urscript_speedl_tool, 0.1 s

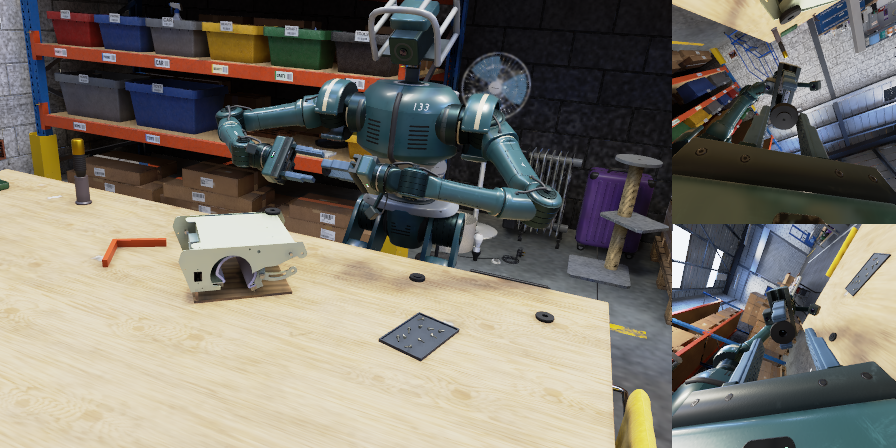R -33 339 1312, 89 0 -45, -29 77 -57, 58. L 6 337 1292, -89 0 46, -35 -63 -69, 38. Base. Camera 579, 2 35 94, 100 -6 0

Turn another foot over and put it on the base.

speedl(in_tool([0.007, -0.007, 0.036, 0.00, 0.00, 0.00]), a=5) # right
rq_move(121) # right
speedl(in_tool([0.000, 0.000, 0.000, 0.00, 0.00, 0.00]), a=5) # left
rq_move(190) # left
set_base([0.000, 0.000, 0.00])
